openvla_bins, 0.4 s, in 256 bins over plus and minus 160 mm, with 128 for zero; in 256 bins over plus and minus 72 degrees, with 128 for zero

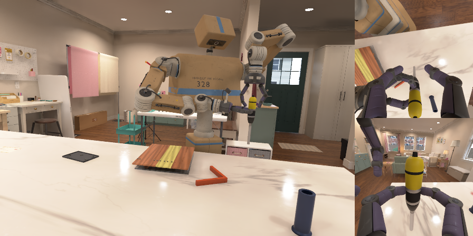R 335 -28 943, 94 18 -30, -32 13 -94, 25, tips 0 -22 130, 0 19 130. L 358 -66 1021, -4 99 16, 95 9 -31, 47, tips 0 32 146, 0 -32 147. Base. Camera 378, 4 -99 -16

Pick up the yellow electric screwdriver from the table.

128 128 128 128 128 128 20 128 128 128 128 128 128 125 129 122 128 128 128 94 128 128 128 128 128 128 128 128 128
